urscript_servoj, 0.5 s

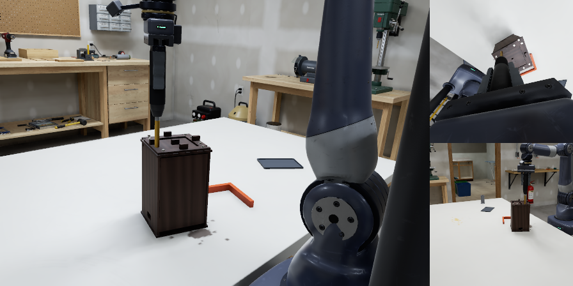R joints -8 15 69 0 96 -50, 459 54 343, 1 -1 -100, 85 -53 1, 33. Torso joints 405. Base. Camera -120 509 436, 64 -71 -29, -73 -68 6
servoj([-0.1378, 0.2614, 1.2035, -0.0058, 1.6695, -0.8783])
rq_move(178)
set_torso([0.405])
set_base([0.000, 0.000, 0.0000])

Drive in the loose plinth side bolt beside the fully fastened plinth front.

servoj([-0.1372, 0.2660, 1.2378, -0.0046, 1.6368, -0.8779])
rq_move(255)
set_torso([0.404])
